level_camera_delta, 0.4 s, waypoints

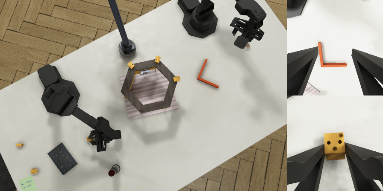R -278 1388 21, -61 79 -9, -14 0 99, 23. L 472 1147 507, -1 100 0, 86 1 -50, 44. Camera 1414, 0 98 19, 100 0 0

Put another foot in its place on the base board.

R501483499500500500496 L500500500500500500499
